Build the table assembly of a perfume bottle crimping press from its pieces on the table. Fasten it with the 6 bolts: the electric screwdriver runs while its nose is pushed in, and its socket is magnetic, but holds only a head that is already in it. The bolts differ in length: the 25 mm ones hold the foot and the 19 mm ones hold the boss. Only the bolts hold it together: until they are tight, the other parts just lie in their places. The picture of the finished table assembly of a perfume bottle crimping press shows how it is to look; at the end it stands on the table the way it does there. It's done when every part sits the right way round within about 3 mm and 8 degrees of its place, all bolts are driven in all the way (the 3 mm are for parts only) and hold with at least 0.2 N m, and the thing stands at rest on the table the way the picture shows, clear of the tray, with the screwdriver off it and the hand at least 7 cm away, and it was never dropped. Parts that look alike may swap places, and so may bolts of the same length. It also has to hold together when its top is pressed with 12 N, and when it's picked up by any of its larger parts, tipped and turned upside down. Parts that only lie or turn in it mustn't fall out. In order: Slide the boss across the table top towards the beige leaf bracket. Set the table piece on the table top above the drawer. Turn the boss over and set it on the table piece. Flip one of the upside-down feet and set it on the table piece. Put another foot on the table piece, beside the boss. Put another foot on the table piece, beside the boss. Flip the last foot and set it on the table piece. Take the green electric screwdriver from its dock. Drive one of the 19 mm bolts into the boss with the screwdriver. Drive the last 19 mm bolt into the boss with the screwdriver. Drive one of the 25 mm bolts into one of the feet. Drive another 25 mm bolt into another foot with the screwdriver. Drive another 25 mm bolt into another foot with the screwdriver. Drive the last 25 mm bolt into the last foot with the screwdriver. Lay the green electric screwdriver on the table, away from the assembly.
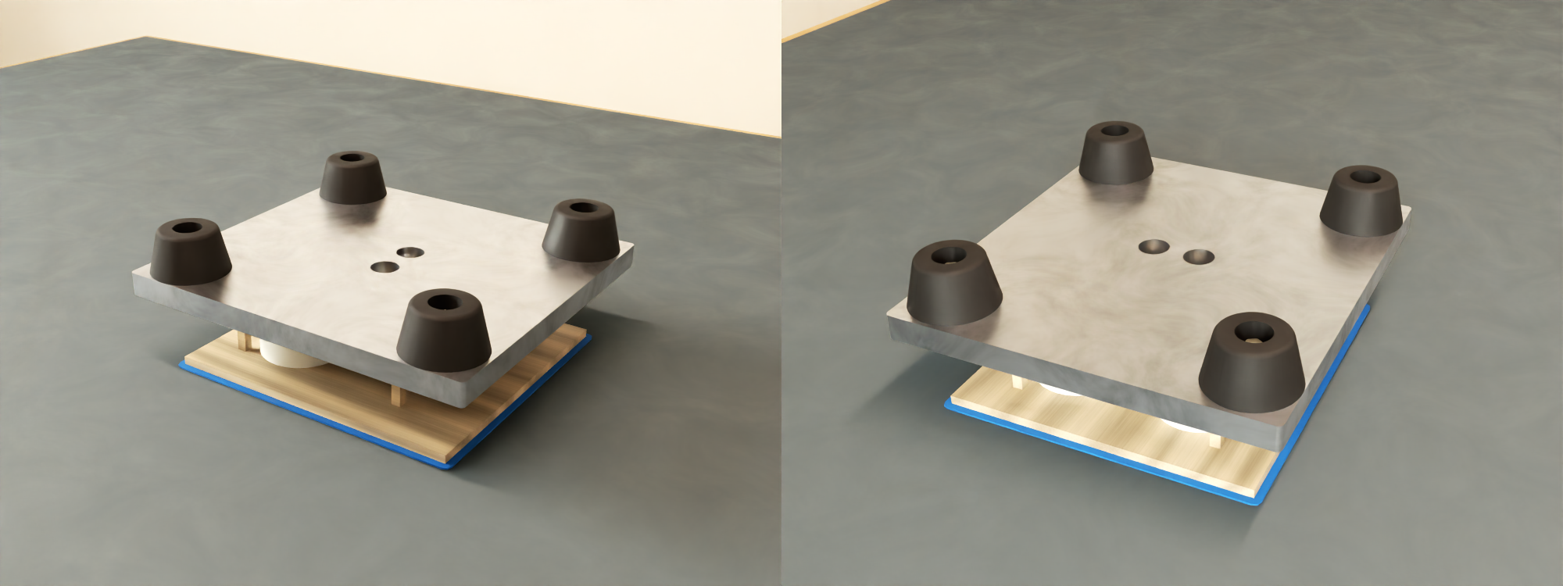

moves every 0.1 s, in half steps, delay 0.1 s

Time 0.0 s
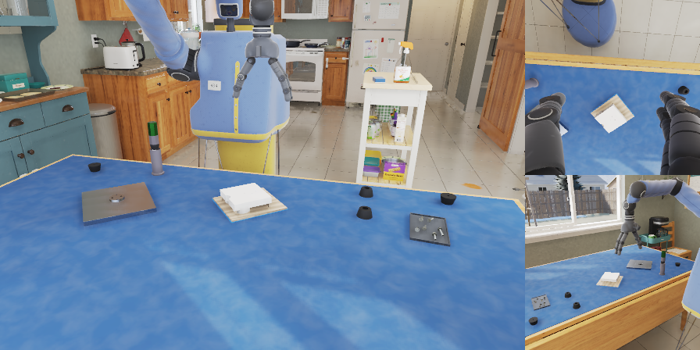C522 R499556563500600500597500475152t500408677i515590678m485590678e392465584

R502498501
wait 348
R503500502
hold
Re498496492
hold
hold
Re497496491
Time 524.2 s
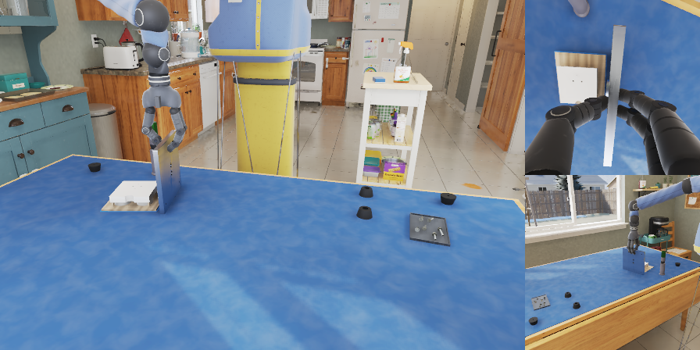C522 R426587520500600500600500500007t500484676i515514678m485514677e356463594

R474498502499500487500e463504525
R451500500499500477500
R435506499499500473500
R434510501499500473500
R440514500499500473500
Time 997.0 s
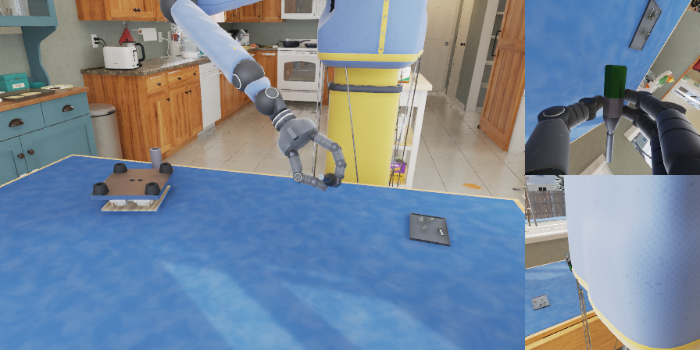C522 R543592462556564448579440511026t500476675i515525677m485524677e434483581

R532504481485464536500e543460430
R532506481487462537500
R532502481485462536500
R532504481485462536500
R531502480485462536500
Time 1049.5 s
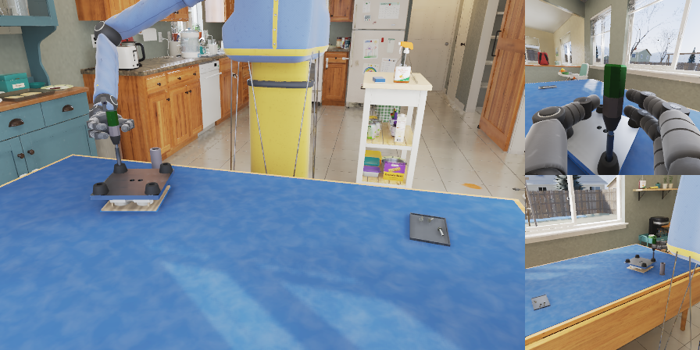C522 R379581541553498415415500447041t500467677i515531678m485531678e323511703

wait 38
Rt500508500i500491500m500493501
Rt500512500i500487500m500489500
Rt500512500i500487500m500488500
Rt500502499i500498499m500498499
Rt500513494i500490495m500491496
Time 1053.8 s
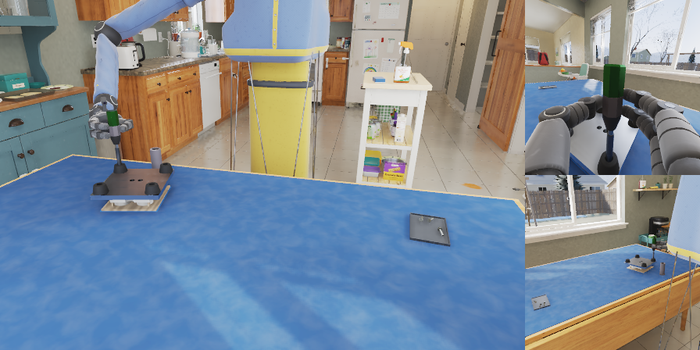C522 R379581542553498415415500447028t500474678i515524680m485525679e323511703

Rt500525488i500482492m500483493
Rt500530485i500477490m500478491
Rt500529487
Rt500529487i500475490m500476491
hold
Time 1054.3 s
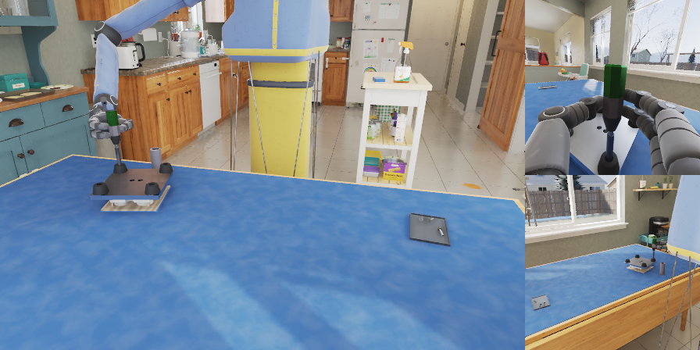C522 R379581541553498415415500447026t500476675i515524678m485524678e323511703

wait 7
R503494502
R503482502
R502470501
R502460501
R503458502
R502450501
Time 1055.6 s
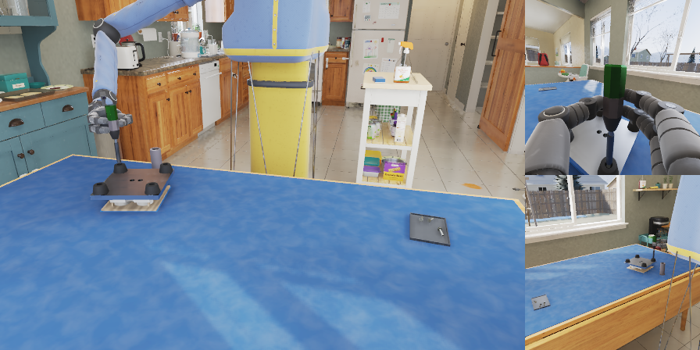C522 R379574542553499415415500447026t500476675i515524678m485524678e321507705

R502448501
R502466501
hold
hold
hold
hold
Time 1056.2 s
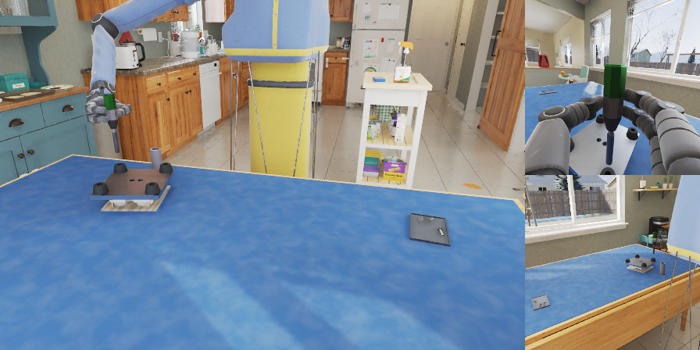C522 R379568542553498415415500447026t500476675i515524678m485524678e320503706

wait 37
Rt500528488
hold
hold
hold
hold
hold
hold
hold
hold
hold
hold
hold
hold
hold
hold
hold
hold
hold
hold
hold
hold
hold
hold
hold
hold
hold
hold
hold
hold
hold
Rm500476490
hold
hold
hold
Ri500475490
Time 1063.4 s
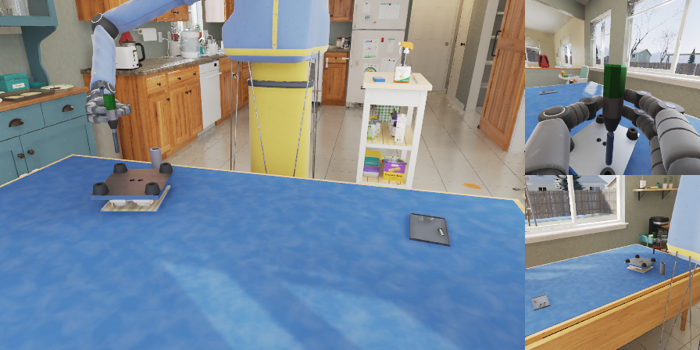C522 R379568542553498415415500447026t500476676i515524678m485524677e320503706

Rm500476491
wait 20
B500505500
B501514500
R507494500 B501523500
B501532500
B501541500
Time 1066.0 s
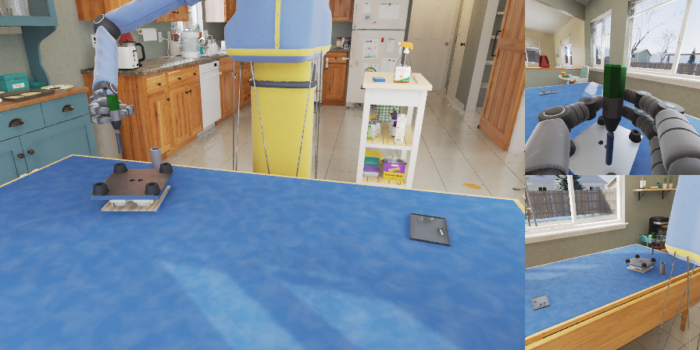C522 R385568539554498416416500446026t500476676i515524678m485524677e329503703

B502549500
B502556500
B502561500
B503565500
B503568500
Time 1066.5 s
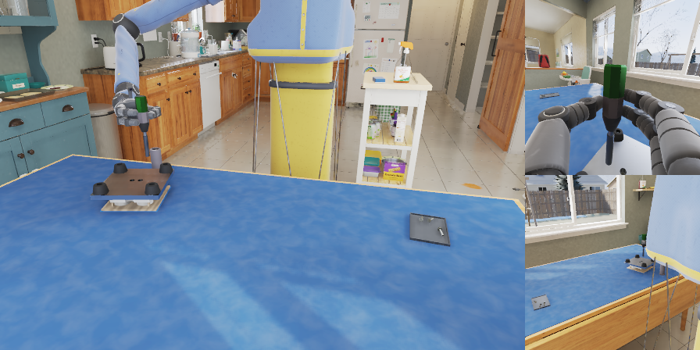C522 R413567530554498416416500446026t500476676i515524678m485524677e358503694

B502569500
B502569500
B503568500
B503565500
B502560500
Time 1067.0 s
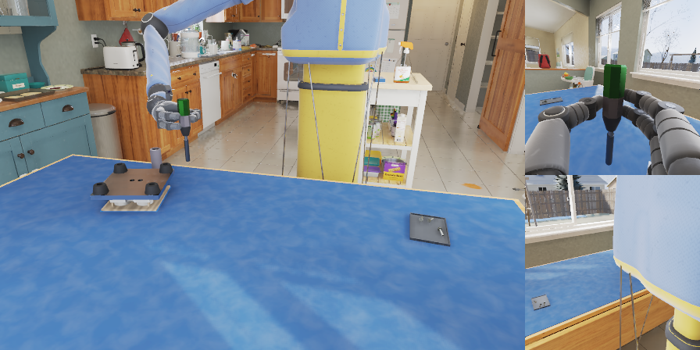C522 R448567519553498415415500447026t500476676i515524678m485524677e392503682

B502554500
B502548501
B502540500
B501531500
B501521500
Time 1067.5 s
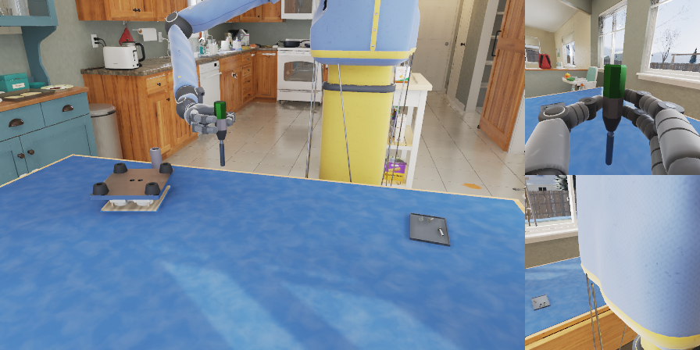C522 R473567510553498415415500447026t500476676i515524678m485524677e415503674

B500511500
hold
hold
hold
hold
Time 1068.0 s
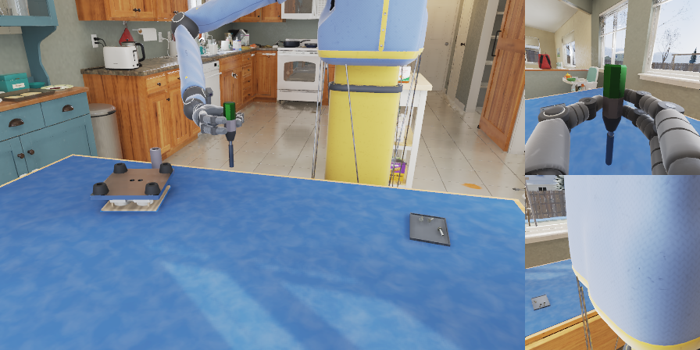C522 R476568509553498415415500447026t500476676i515524678m485524677e418503674

hold
hold
hold
hold
hold
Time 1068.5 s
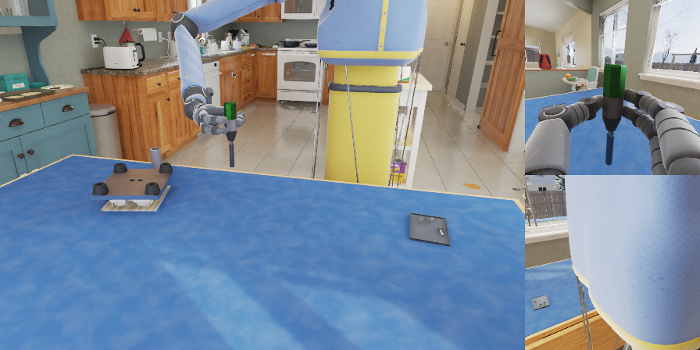C522 R477567509553498415415500447026t500476676i515524678m485524677e418503674

hold
hold
hold
hold
hold
hold
hold
hold
hold
hold
hold
hold
hold
hold
hold
Ri500474490
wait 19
R516498501500496507500
R540504501499490519500
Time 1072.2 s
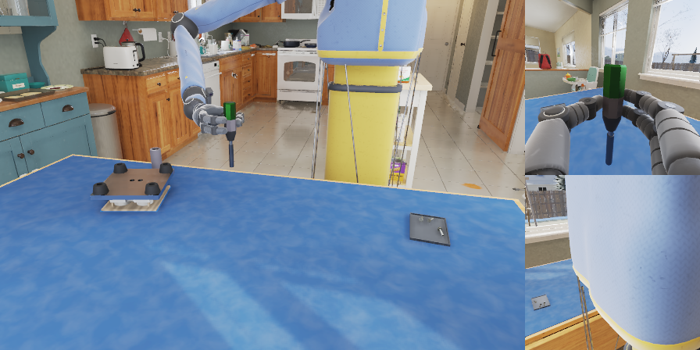C522 R477568509554499416416500446026t500476676i515524678m485524677e417503673

R564510498501484530500
R584514497503478541500
R594514497503474548500
R598518499502472550500
R599520500502472550500e494490445
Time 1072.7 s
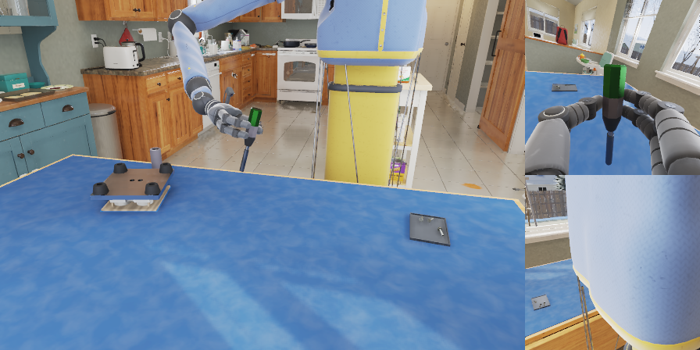C522 R497573508565519426431474433026t500476676i515524678m485524677e416501665

R601522502504472551500i500475490
R599520500504472551500
R600518499505472549500
R602516497505472549500
R603518498505472549500
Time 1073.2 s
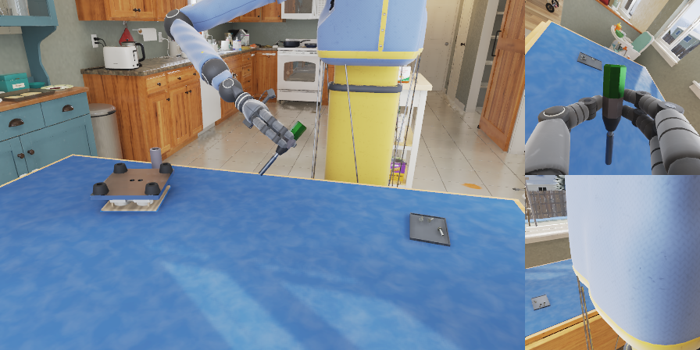C522 R523581508565551443468451419026t500475676i515523678m485523677e417503646

R603518498503470548500e525516383
R605518499503468546500
R606516498506466541500
R605518499509462536500e556512349
R602520497511458530500
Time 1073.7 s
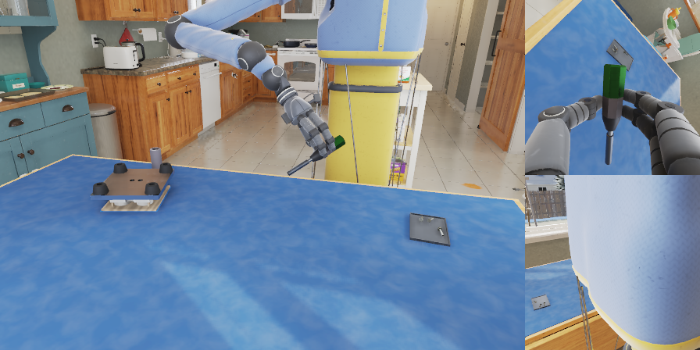C522 R550588508553576462514449415026t500475676i515523678m485523677e428509611

R598522495512454525500
R597522494514452522500m500477491e585494352
R595520495515454517500
R594520497515456517500
R592520498515456517500e610484369
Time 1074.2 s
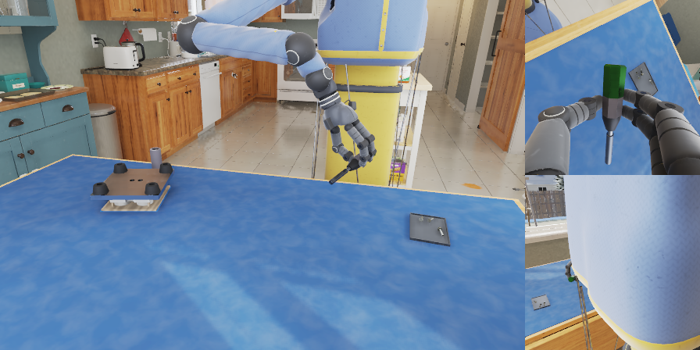C522 R575595508546589492557464426026t500475676i515523678m485523677e452509573

R591516495513458516500
R587514497513460516500
R585516500510460517500
R583514499510460517500e630454396
R582516498511462515500e637440400
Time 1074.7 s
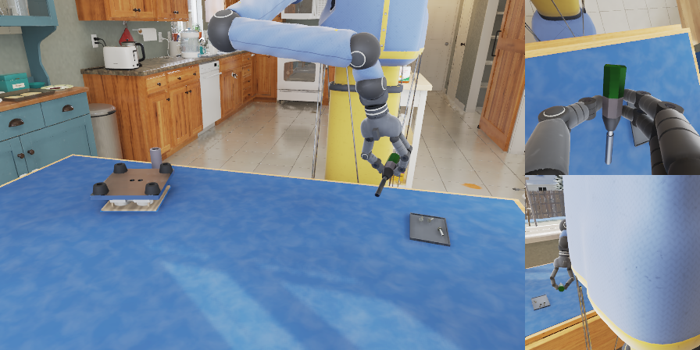C522 R598601508530594517586481452026t500475676i515523678m485523677e484502543

R579514494510464514500
R577516495510464514500
R576518496509464516500
R570520497507466515500e653480457
R548528501504478508500e609480473
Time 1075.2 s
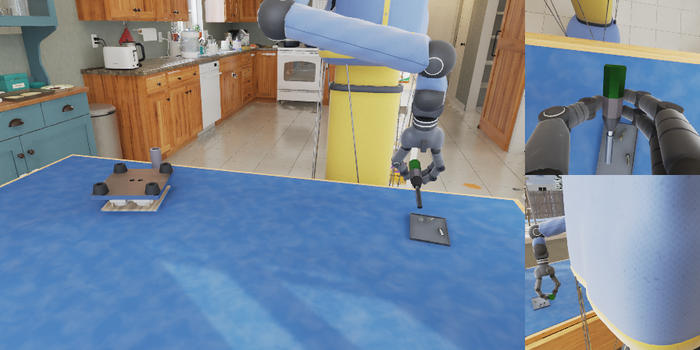C522 R618607507509594534598497483026t500475676i515523678m485523677e524495527

R520534502502492504500e556482485
R503522502
R499504502
hold
hold
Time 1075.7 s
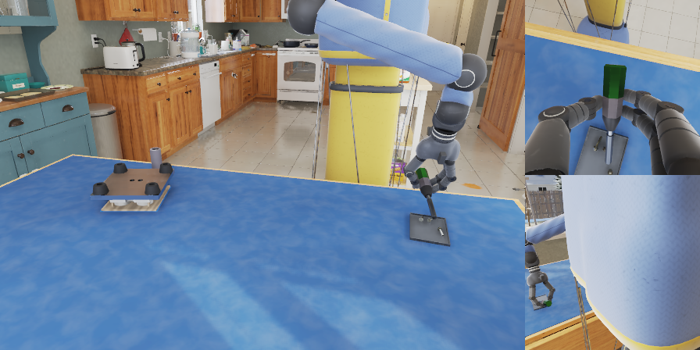C522 R622613507504593536599500489026t500475676i515523678m485523677e531493525

hold
hold
hold
hold
hold
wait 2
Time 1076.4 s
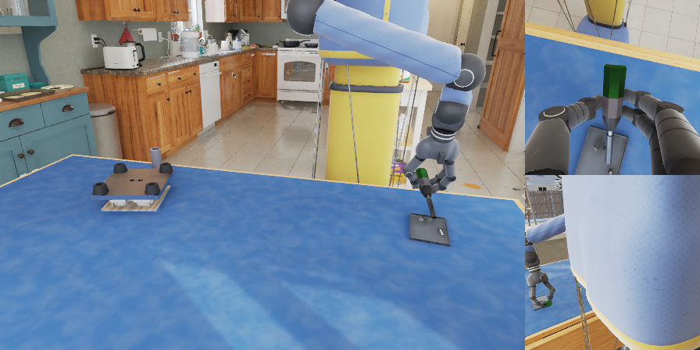C522 R622613507504593536599500489026t500475676i515523678m485523677e531493525

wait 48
Rt500529487
hold
hold
R501498498
R504502488498498499500e520480492
R506506477498496499500e533464487
R505506472497496501500e538468487
R504508476e530482492
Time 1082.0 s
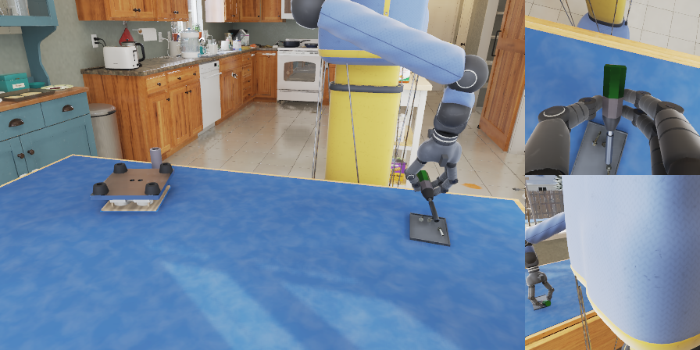C522 R622615503503593535600500492026t500475676i515523678m485523677e536487523

R502502482500498500500e522484493
R500500493e516486494
R497498493
R499500494
R502504497
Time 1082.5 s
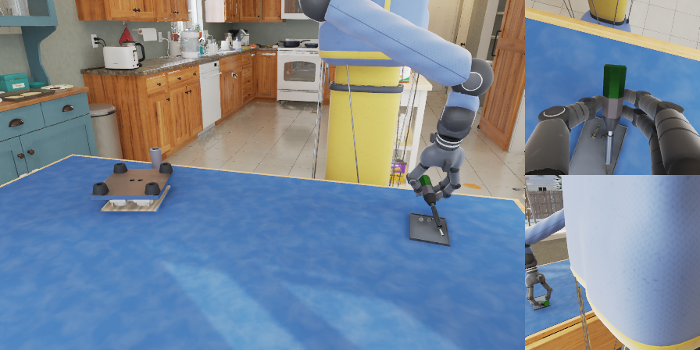C522 R622616499503593536600500492026t500475676i515523678m485523677e539485522

R503502495
R502502494
R499502494
R499502497
R499500497
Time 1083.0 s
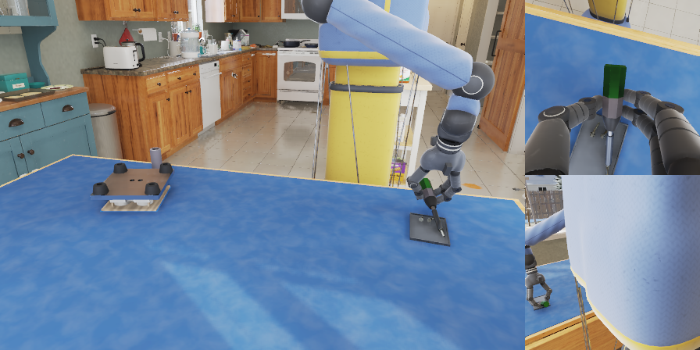C522 R622618498503593535600500492026t500475676i515524678m485523677e541485522

R501498498
hold
hold
hold
Rm500478492
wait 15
R502498501500500500500
R502502501497500501500
R501504503493500500500
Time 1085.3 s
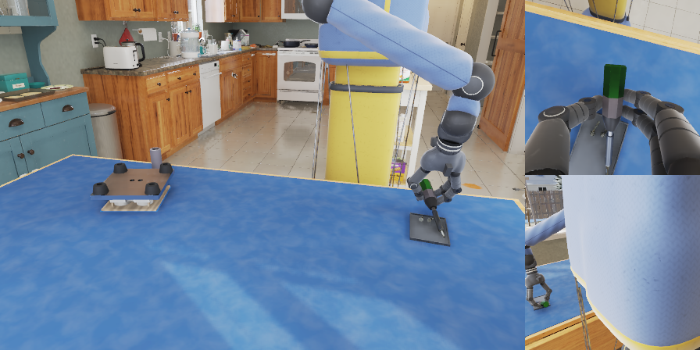C522 R622618497503594535600500492026t500475676i515524678m485523677e541486522

R501504506493500500500
R501504506492500502500
R502504504492500502500
R502504501493500500500
R501506503493500500500
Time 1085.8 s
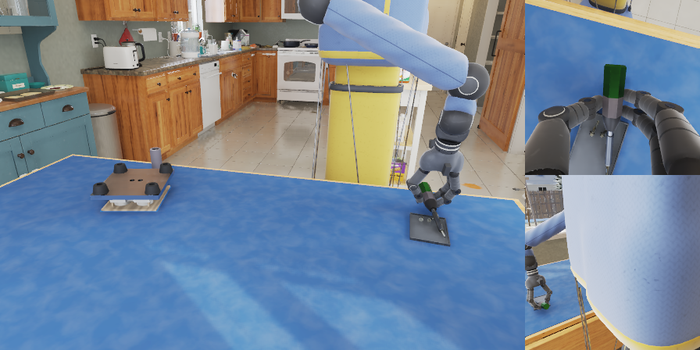C522 R622621497502596527600500492026t500475676i515524678m485523677e538486522

R501506503493500500500
R500504500494500501500
R502494501
R503472499506500499500
R493454495511500498500e503476495
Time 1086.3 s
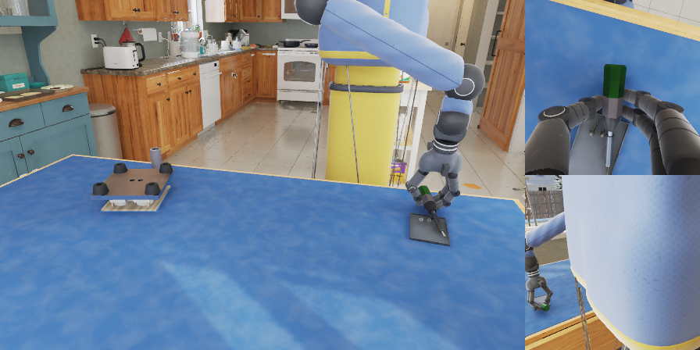C522 R622621497502597523600499493026t500475676i515524678m485523677e536485522

R478450490513500499500
R460456487513500499500
R446466487510500500500
R440472485507500500500
R443476487506500499500e474476499
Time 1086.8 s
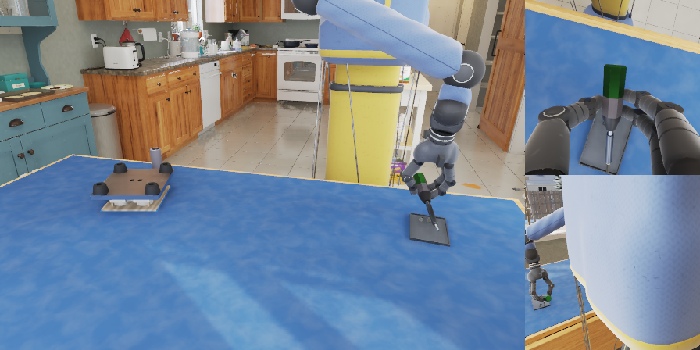C522 R612611494503594533600499492026t500475676i515524678m485523677e530479522

R460482492504500501500e485472497
R481488496
hold
hold
R502498501
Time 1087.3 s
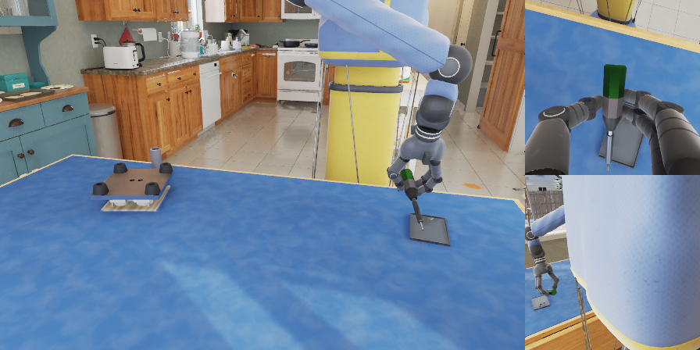C522 R605608493503594535600499492026t500475676i515524678m485523677e527475521

hold
hold
hold
hold
hold
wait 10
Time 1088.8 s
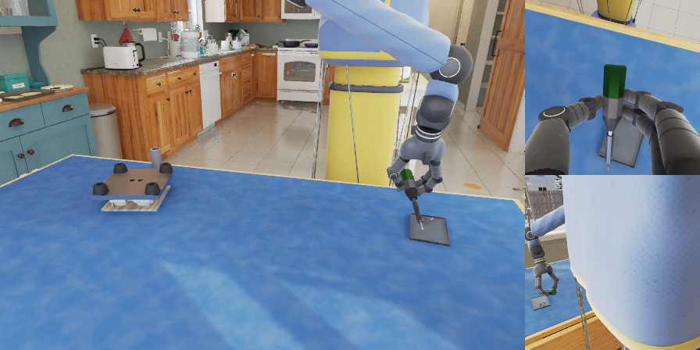C522 R605608493503593535600499492026t500475676i515524678m485523677e527475521

hold
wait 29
R502490501
R502476501
R502470501
hold
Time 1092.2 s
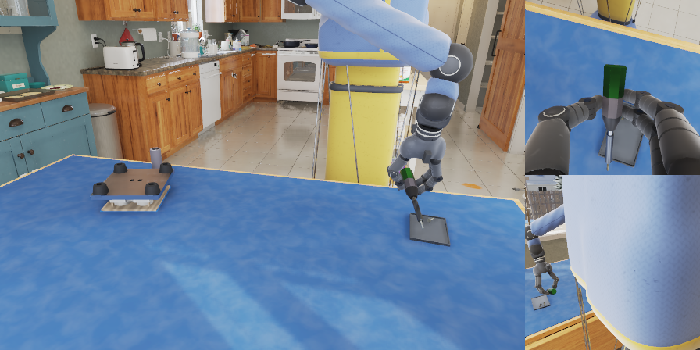C522 R605606492503594535600499492026t500476676i515524678m485523677e526473521

hold
R502496501
hold
hold
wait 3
B500498500
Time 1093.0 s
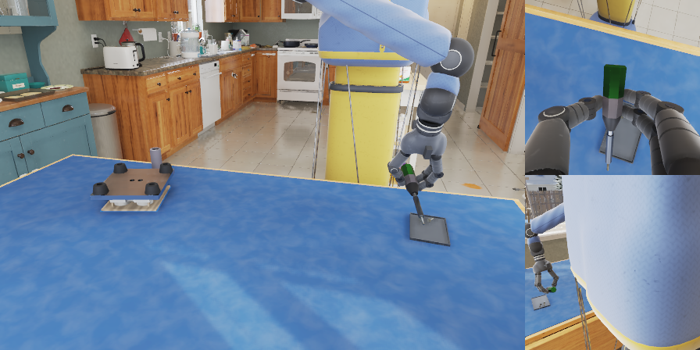C522 R605605492503593535600499492026t500476676i515524678m485523677e526473521

B500492500
B499484500
R498496503 B499476500
B499468500
B499461500
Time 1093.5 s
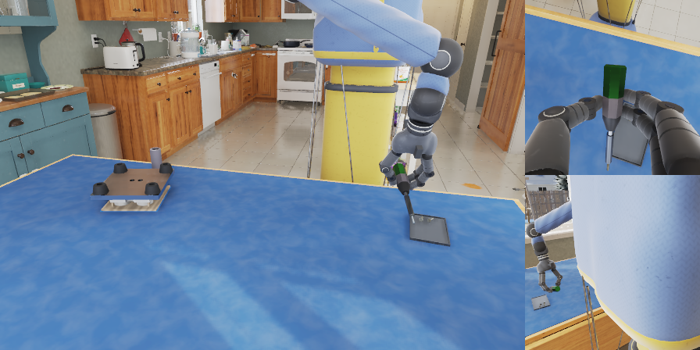C522 R596605496503593535600500493026t500476676i515524678m485523677e516473524

B498455501
B498450501
B498446500
B498443500
B498440500
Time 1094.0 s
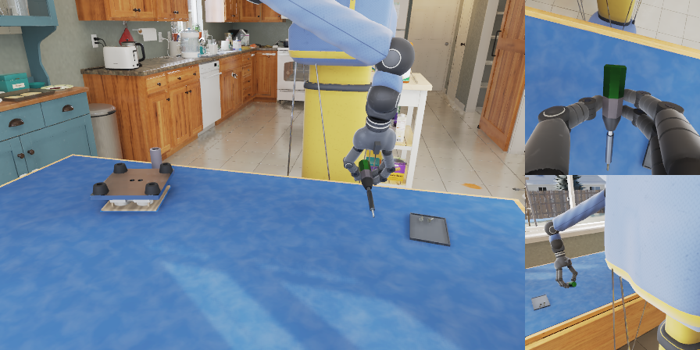C522 R570605504503593535600500493026t500476676i515524678m485523677e491473533

B498438500
B498437500
B498438500
B498440500
B498443500
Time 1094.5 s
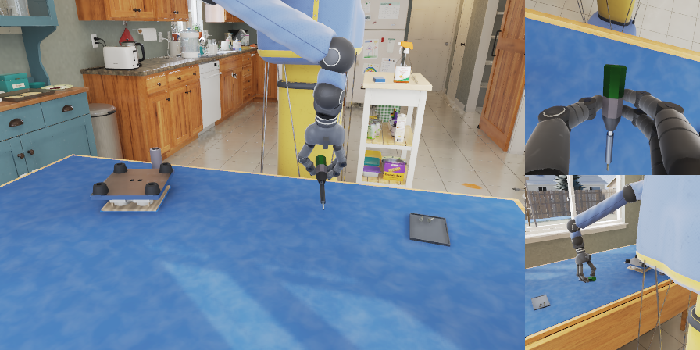C522 R538605515503594535600499493026t500475676i515524678m485523677e459473543

B498446500
B498451500
B498457500
B499463500
B499470500
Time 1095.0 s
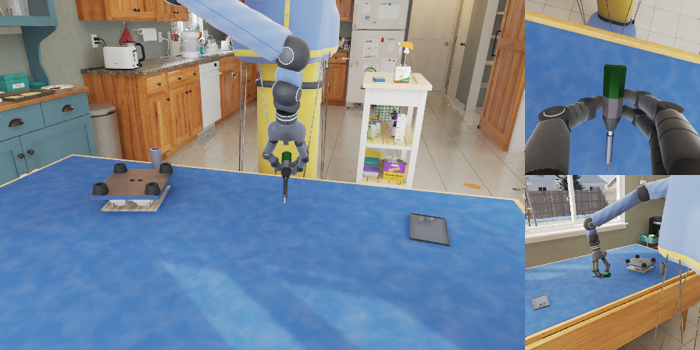C522 R514605523503594535600499493026t500475676i515524678m485523677e436473551

B499477500
B499485500
hold
hold
hold
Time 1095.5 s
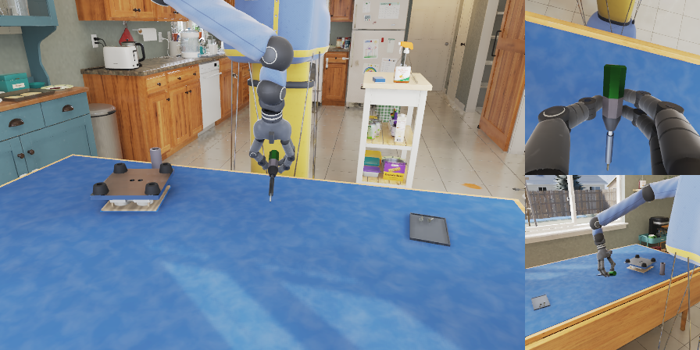C522 R508605525503594535600499493026t500476676i515524678m485523677e430473553

hold
hold
hold
hold
hold
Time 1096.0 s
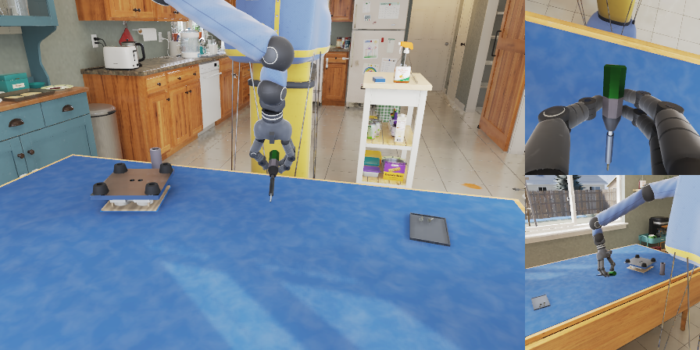C522 R508605525503594535600499493026t500476676i515524678m485523677e429473553

hold
hold
hold
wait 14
R500496500
R482490498497510498500
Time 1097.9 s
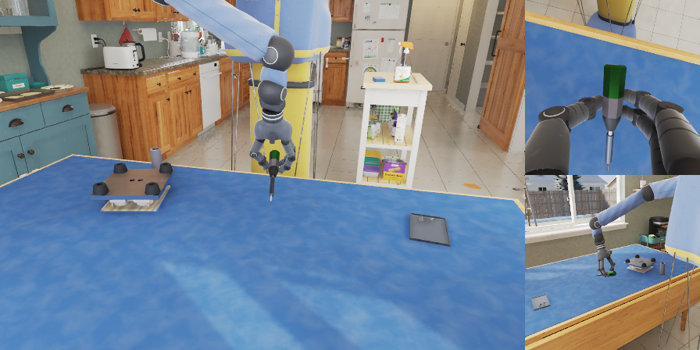C522 R508605525503593535600499493026t500476676i515524678m485523677e429473553

R460482494493524493500
R440478492489534488500e372496531
R431478494489538485500
R429476494489540485500e354506553
R429476494489542485500
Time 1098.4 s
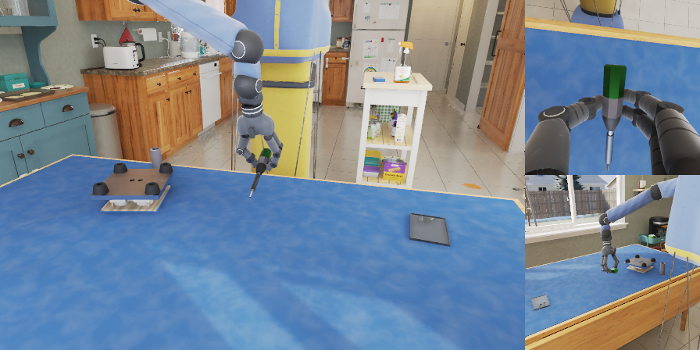C522 R495601523519595525594490468026t500476676i515524678m485523677e397473563

R431474491487542484500
R428472492487544484500
R424474494487546484500e370522593
R420474493485548483500
R417472494485548483500
